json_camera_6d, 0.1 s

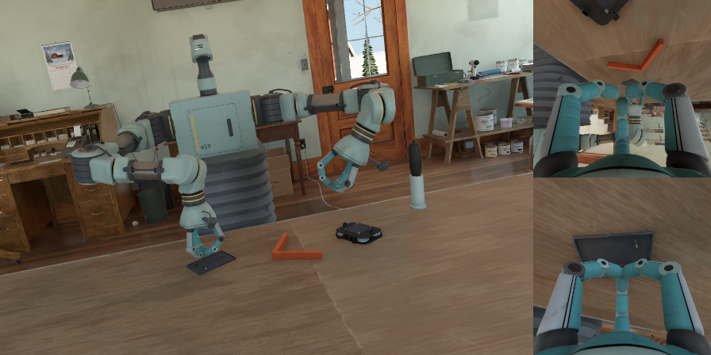R -166 210 1166, 15 96 25, -99 16 -2, 0, tips 0 -8 131, 7 4 131, -7 4 131. L 171 27 1147, -45 84 28, 35 46 -82, 10, tips 0 13 133, 11 -7 132, -11 -6 133. Base. Camera 1247, -15 -96 -24
{"right": {"position": [-0.166, 0.210, 1.166], "rotation": [0.058, 0.241, -0.969, -0.987, 0.160, -0.019], "gripper": 0.000, "thumb": [0.000, -0.008, 0.131], "index": [0.007, 0.004, 0.131], "middle": [-0.007, 0.004, 0.131]}, "left": {"position": [0.171, 0.027, 1.147], "rotation": [0.820, 0.272, 0.505, 0.350, 0.461, -0.816], "gripper": 0.010, "thumb": [0.000, 0.013, 0.133], "index": [0.011, -0.007, 0.132], "middle": [-0.011, -0.006, 0.133]}, "base": [0.000, 0.000, 0.000]}

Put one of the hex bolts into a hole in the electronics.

{"right": {"position": [-0.140, 0.187, 1.163], "rotation": [0.146, 0.191, -0.971, -0.960, 0.264, -0.092], "gripper": 0.000, "thumb": [0.000, -0.007, 0.130], "index": [0.004, 0.002, 0.129], "middle": [-0.005, 0.002, 0.130]}, "left": {"position": [0.148, 0.050, 1.152], "rotation": [0.823, 0.273, 0.499, 0.342, 0.464, -0.818], "gripper": 0.012, "thumb": [0.000, 0.014, 0.133], "index": [0.012, -0.007, 0.132], "middle": [-0.012, -0.007, 0.133]}, "base": [0.000, 0.000, 0.000]}
